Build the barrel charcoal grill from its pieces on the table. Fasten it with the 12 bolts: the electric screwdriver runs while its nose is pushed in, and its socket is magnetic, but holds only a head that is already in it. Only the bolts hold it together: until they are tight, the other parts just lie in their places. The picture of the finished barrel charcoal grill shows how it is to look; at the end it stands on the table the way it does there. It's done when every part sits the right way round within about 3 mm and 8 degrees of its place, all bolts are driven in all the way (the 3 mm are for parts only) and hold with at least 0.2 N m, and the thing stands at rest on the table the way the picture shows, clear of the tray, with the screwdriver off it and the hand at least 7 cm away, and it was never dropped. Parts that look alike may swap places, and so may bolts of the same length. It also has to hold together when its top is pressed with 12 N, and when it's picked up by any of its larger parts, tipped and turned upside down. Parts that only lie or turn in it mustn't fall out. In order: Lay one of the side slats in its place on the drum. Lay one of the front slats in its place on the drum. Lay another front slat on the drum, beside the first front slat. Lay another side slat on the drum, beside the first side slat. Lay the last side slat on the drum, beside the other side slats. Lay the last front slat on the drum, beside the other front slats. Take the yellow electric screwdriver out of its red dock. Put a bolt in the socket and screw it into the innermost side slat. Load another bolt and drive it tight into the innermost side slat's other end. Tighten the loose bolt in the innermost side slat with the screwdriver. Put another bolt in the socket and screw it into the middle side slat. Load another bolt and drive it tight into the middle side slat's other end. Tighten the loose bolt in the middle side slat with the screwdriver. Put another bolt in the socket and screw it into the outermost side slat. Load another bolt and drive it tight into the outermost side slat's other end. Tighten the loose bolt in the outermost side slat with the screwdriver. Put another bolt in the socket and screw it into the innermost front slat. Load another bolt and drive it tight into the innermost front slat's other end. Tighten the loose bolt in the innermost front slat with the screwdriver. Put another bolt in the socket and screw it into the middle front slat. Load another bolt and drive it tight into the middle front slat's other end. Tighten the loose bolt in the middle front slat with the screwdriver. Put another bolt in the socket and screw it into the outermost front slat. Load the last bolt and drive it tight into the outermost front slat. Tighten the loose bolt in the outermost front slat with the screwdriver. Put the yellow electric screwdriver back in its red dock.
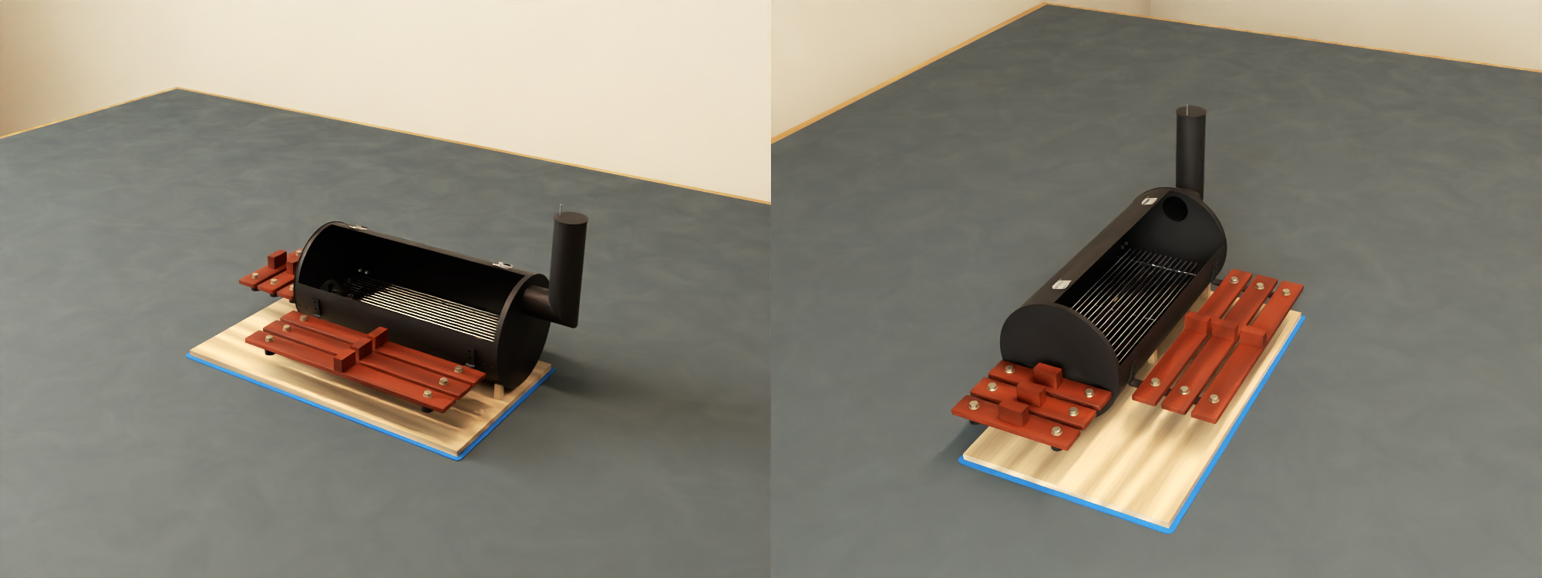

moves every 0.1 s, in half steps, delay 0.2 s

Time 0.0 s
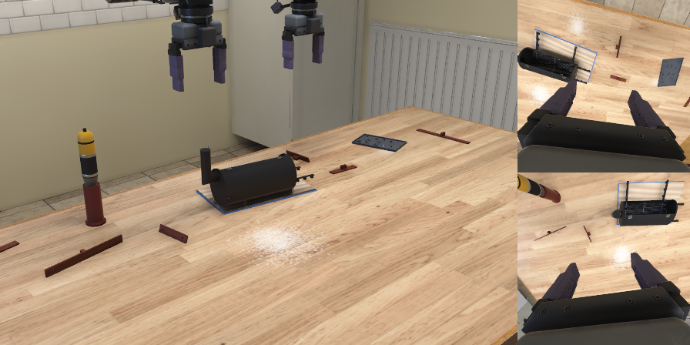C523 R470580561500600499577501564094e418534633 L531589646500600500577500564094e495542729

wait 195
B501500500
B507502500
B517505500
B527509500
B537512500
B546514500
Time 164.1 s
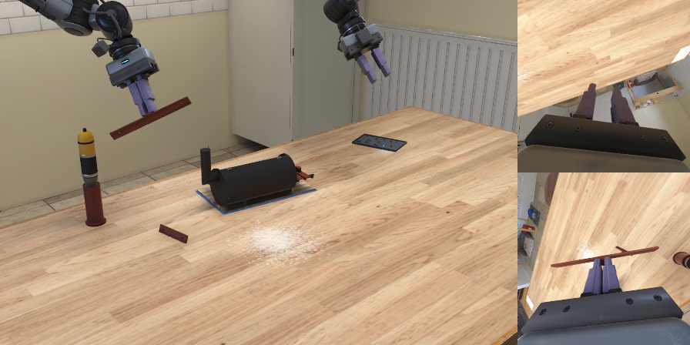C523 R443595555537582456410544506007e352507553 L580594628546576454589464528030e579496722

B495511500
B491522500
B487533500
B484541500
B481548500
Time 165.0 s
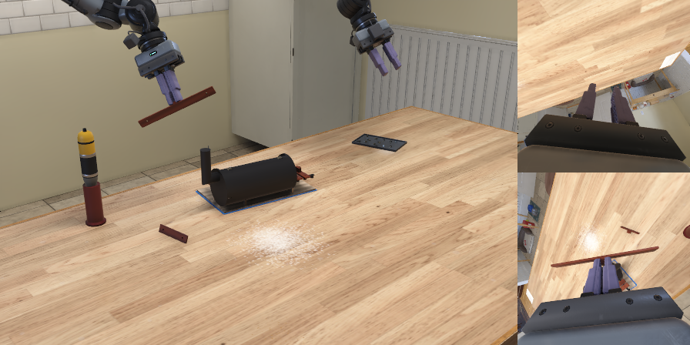C523 R458595582537582456410544506007e368507583 L595594656546576454589464528030e595496752

B477558500
B478555501
B480550501
B483543500
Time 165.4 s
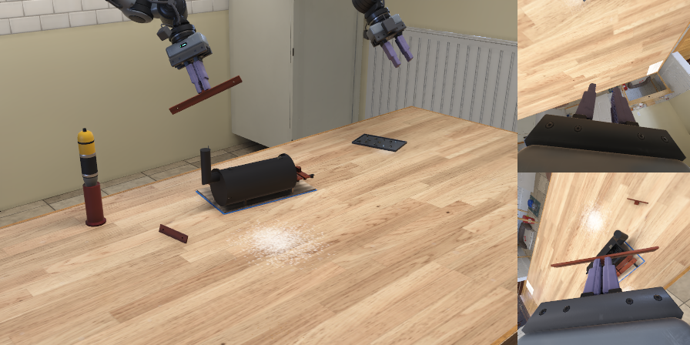C523 R473595610537582456410544506007e382507608 L610594684546576454589464528030e608496777

B486534500
B489525500
B494515500
B498506500
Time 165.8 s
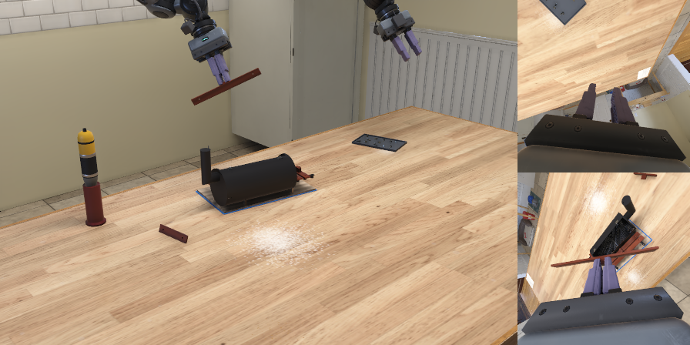C523 R481595626537582456410544506007e390507623 L618594699546576454589464528030e616496792

hold
hold
hold
hold
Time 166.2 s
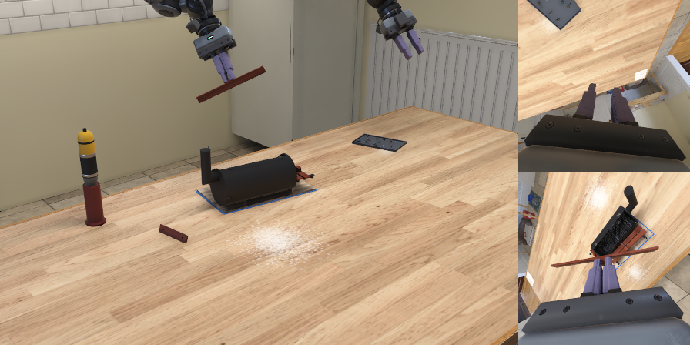C523 R482595626537582456410544506007e391507624 L618594700546576454589464528030e617496793

hold
hold
hold
hold
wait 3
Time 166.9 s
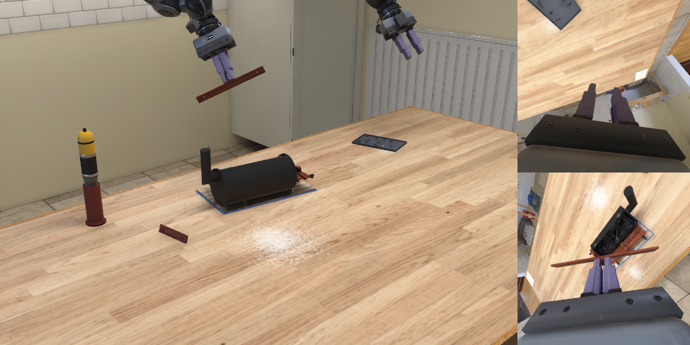C523 R482595627537582456410544506007e391507624 L619594700546576454589464528030e617496793

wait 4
R500510500501504498500
R500530500503512493500
R499544502507522488500
R497544501510534480500
R498538499512540475500
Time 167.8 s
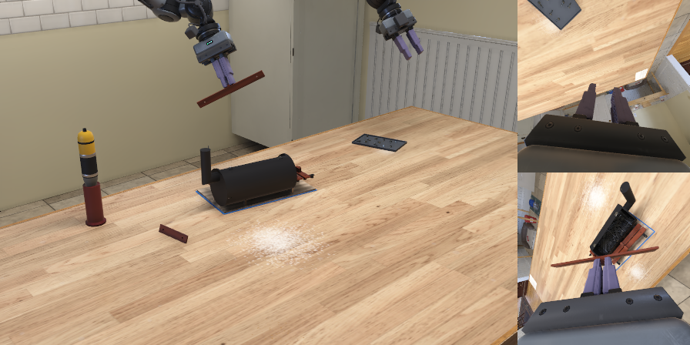C523 R482600627537581455414548515007e392512626 L619594700546576454589464528030e617496793

R500534500514542475500
R500532500515542474500
R500530500513544473500
R498526499513544473500
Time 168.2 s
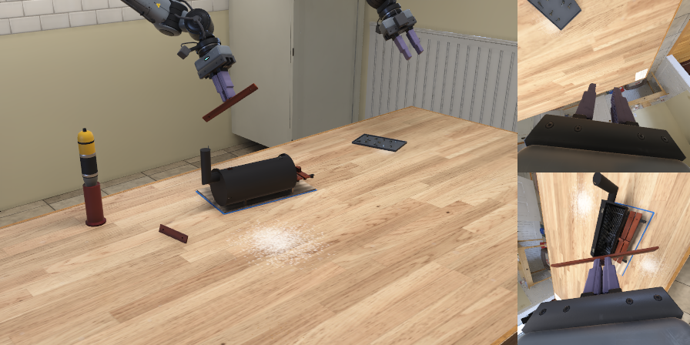C523 R482609627538579452434560545007e394519629 L619594700546576454589464528030e617496793

R498526499514542471500
R498526499514540471500
R499524502514540471500
R499524502514540471500
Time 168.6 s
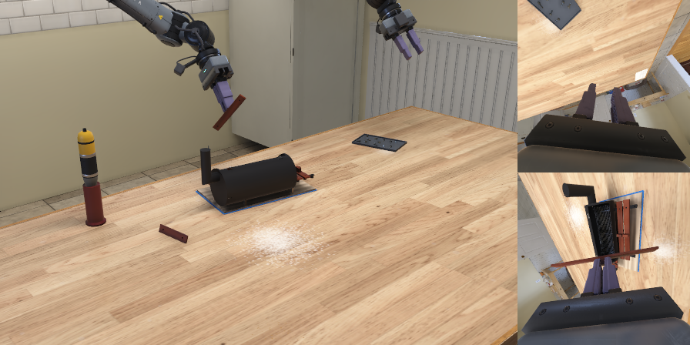C523 R481615627539576447467565569007e395525634 L619594700546576454589464528030e617496793

R497524501514540469500
R497522501514540469500e507520516
R499522502514540469500
R499524502514540469500
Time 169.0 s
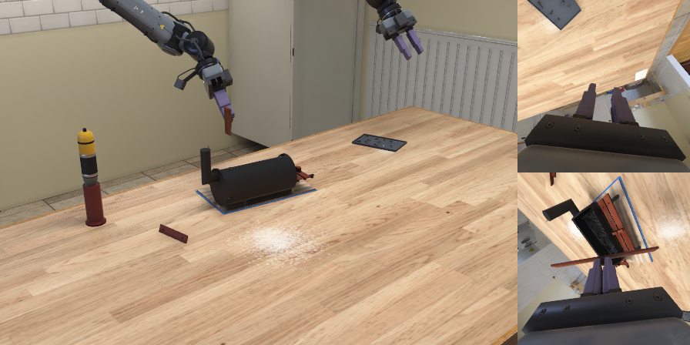C523 R481621628539572443510559580007e396530638 L619594700546576454589464528030e617496793

R497524501515538467500
R497524501515538467500
R499524504515538467500
R499524502513538466500
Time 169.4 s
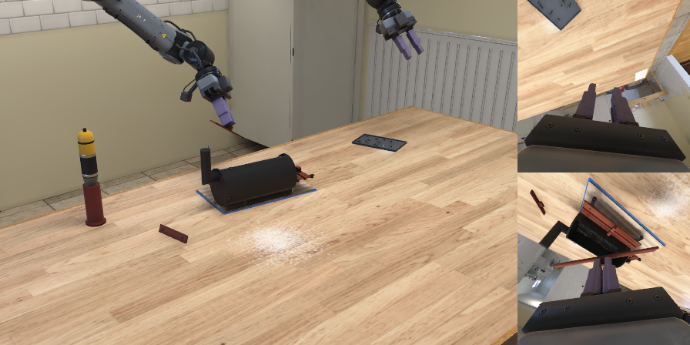C523 R481626628539569439547542578007e397535643 L619594700546576454589464528030e617496793

R497528503513536466500
R497530501516536465500
R497536501516536465500
R500546496512532468500e520526525
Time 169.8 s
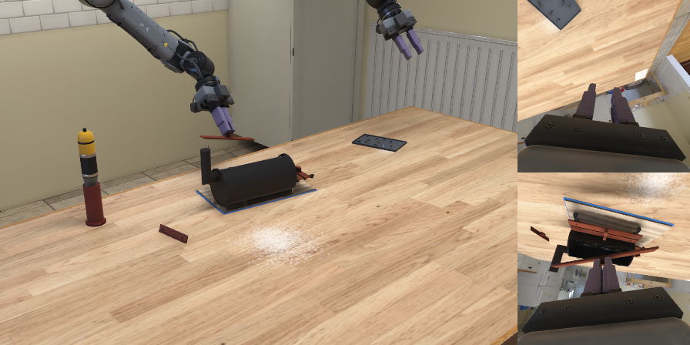C523 R481632629539566436573521566007e398540650 L619594700546576454589464528030e617496793

R505562493509524476500
R509562488506514485500
R506546490
R502528494
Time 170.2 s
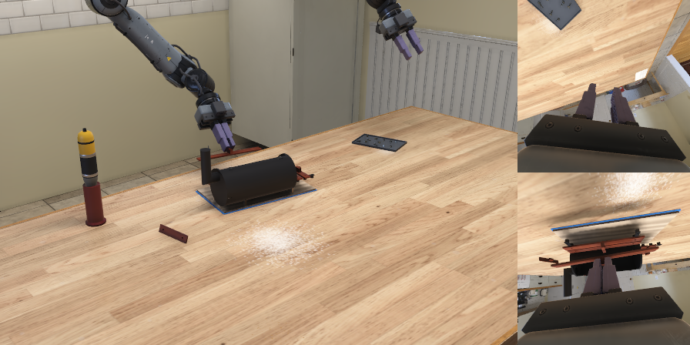C523 R482644627539564433586501552007e404546656 L619594700546576454589464528030e617496793

R501514496
R501508498
hold
R501500498
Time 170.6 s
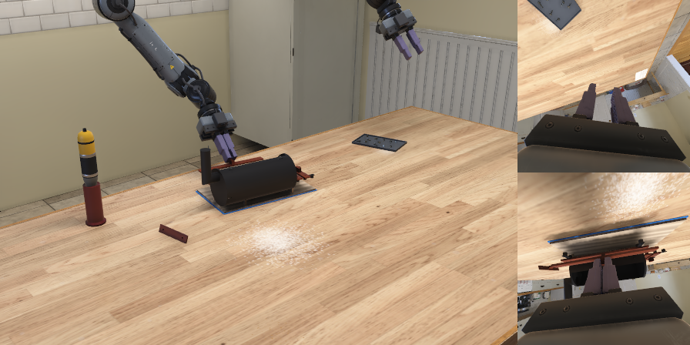C523 R483648626539564434586501551007e406548657 L619594700546576454589464528030e617496793

hold
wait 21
R500502500
R501504496
R504506495502502501500
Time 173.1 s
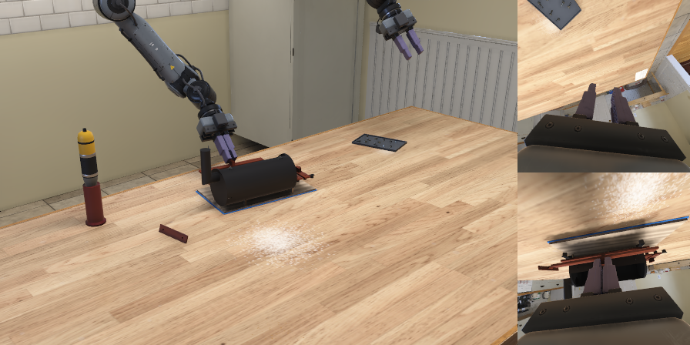C523 R483648626539564434586501552007e406548657 L619594700546576454589464528030e617496793

R507508494
R504510495
R503510499501500498500
R501510498
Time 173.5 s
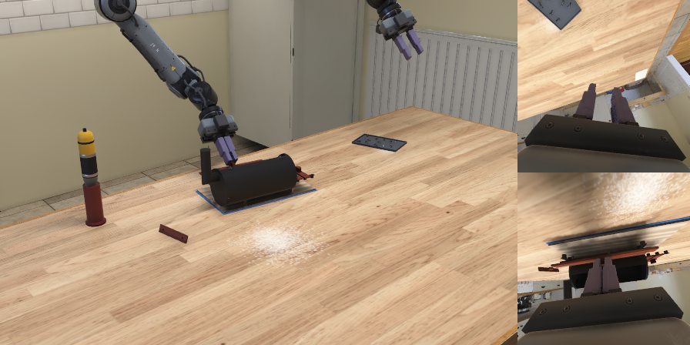C523 R484650625538564434586501551007e408549657 L619594700546576454589464528030e617496793

R501508498
hold
hold
hold
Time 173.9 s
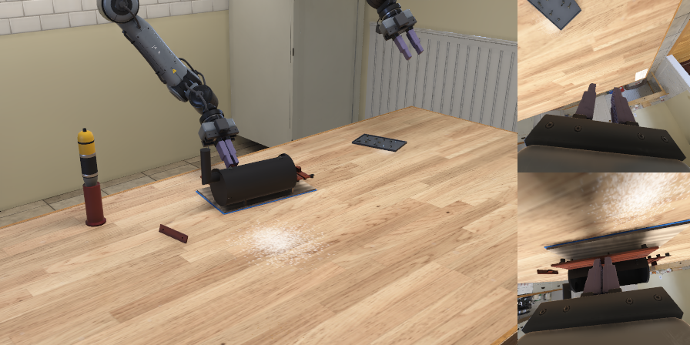C523 R484652624539564434586500551007e409550657 L619594700546576454589464528030e617496793

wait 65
R500500500500500500515
R500500500500500500513
hold
hold
hold
hold
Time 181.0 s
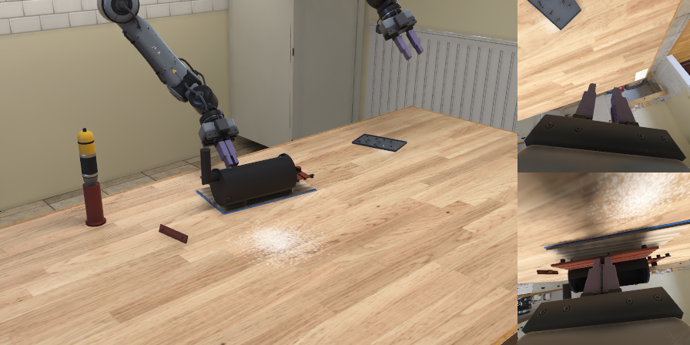C523 R484652625539564434586500551018e409550657 L619594700546576454589464528030e617496793

hold
R494488509
R488468521
R478448524501498503500e462472483
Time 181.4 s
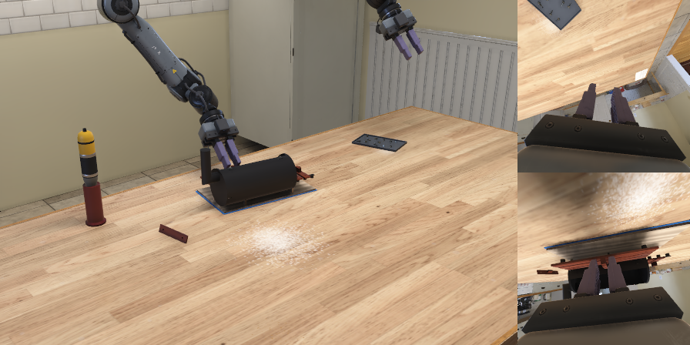C523 R484651625539564434586500551020e408549657 L619594700546576454589464528030e617496793

R471432519500496506500
R466434487498486516500
R461448452498474532500
R461462424500466539500
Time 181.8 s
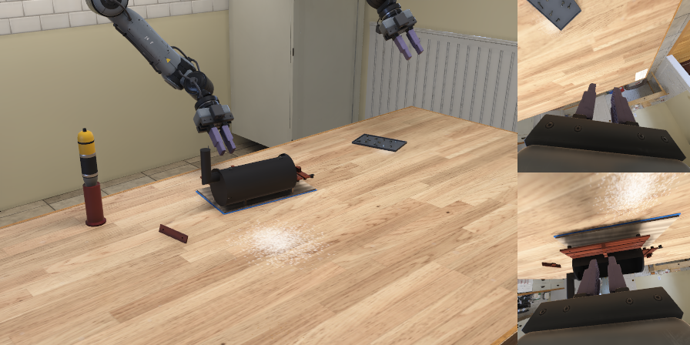C523 R478639629538566435585503553020e398541652 L619594700546576454589464528030e617496793

R465476420501462541500
R467490425501460541500
R468496427502458539500
R468498429503456536500
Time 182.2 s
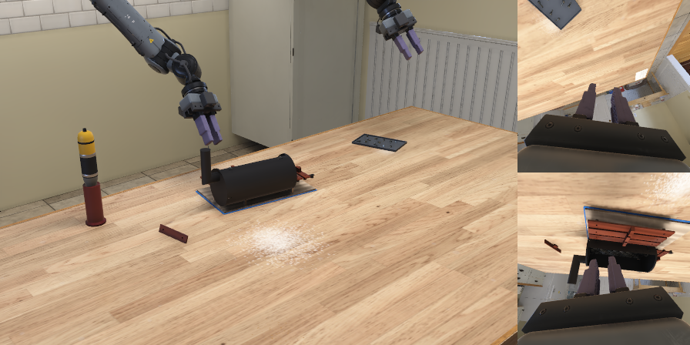C523 R470632614533576444563526573020e392524636 L619594700546576454589464528030e617496793

R465500430505456536500
R460506433506458535500
R458510432507458531500
R461512440506468524500
